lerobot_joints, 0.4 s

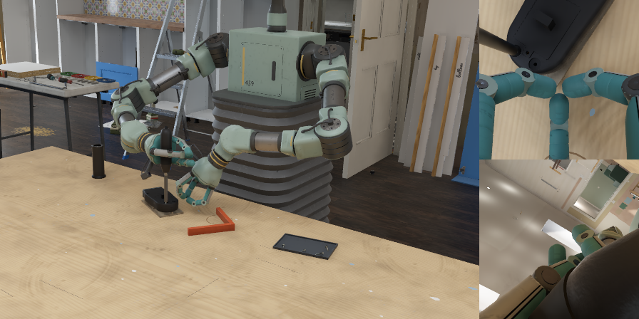R joints 58 33 -80 89 -20 29 -23, 532 56 193, 16 99 -3, -99 16 -1, 26, tips 0 27 135, 15 15 156, -13 5 153. L joints 63 34 -89 110 -141 57 -77, 471 5 43, 25 -54 -80, -81 -57 13, 7, tips 0 12 133, 10 -6 133, -10 -6 133. Torso joints 355. Base. Camera 1760 1157 689, -77 -57 -29, -60 80 3
{"right_j1.pos": 58.3, "right_j2.pos": 32.8, "right_j3.pos": -80.2, "right_j4.pos": 89.5, "right_j5.pos": -20.4, "right_j6.pos": 29.1, "right_j7.pos": -23.2, "right_grip.pos": 18, "right_thumb_x.pos": 0.0, "right_thumb_y.pos": 27.3, "right_thumb_z.pos": 134.7, "right_index_x.pos": 14.6, "right_index_y.pos": 14.8, "right_index_z.pos": 156.0, "right_middle_x.pos": -13.4, "right_middle_y.pos": 5.4, "right_middle_z.pos": 153.2, "left_j1.pos": 62.7, "left_j2.pos": 34.1, "left_j3.pos": -89.2, "left_j4.pos": 110.5, "left_j5.pos": -141.0, "left_j6.pos": 57.1, "left_j7.pos": -76.6, "left_grip.pos": 5, "left_thumb_x.pos": 0.0, "left_thumb_y.pos": 12.0, "left_thumb_z.pos": 132.6, "left_index_x.pos": 9.9, "left_index_y.pos": -6.0, "left_index_z.pos": 132.6, "left_middle_x.pos": -9.8, "left_middle_y.pos": -5.6, "left_middle_z.pos": 132.6, "t1.pos": 354.9, "forward.pos": 0.0, "left.pos": 0.0, "turn_left.pos": 0.0}

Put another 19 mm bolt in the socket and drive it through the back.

{"right_j1.pos": 55.7, "right_j2.pos": 32.2, "right_j3.pos": -78.3, "right_j4.pos": 87.8, "right_j5.pos": -20.5, "right_j6.pos": 31.2, "right_j7.pos": -25.8, "right_grip.pos": 21, "right_thumb_x.pos": 2.0, "right_thumb_y.pos": 35.9, "right_thumb_z.pos": 126.9, "right_index_x.pos": 14.0, "right_index_y.pos": 10.5, "right_index_z.pos": 155.9, "right_middle_x.pos": -15.4, "right_middle_y.pos": 5.3, "right_middle_z.pos": 153.1, "left_j1.pos": 62.8, "left_j2.pos": 34.0, "left_j3.pos": -89.2, "left_j4.pos": 110.3, "left_j5.pos": -140.7, "left_j6.pos": 57.1, "left_j7.pos": -76.7, "left_grip.pos": 5, "left_thumb_x.pos": 0.0, "left_thumb_y.pos": 12.2, "left_thumb_z.pos": 132.5, "left_index_x.pos": 10.0, "left_index_y.pos": -6.1, "left_index_z.pos": 132.6, "left_middle_x.pos": -9.9, "left_middle_y.pos": -5.8, "left_middle_z.pos": 132.7, "t1.pos": 354.6, "forward.pos": 0.0, "left.pos": 0.1, "turn_left.pos": 0.0}
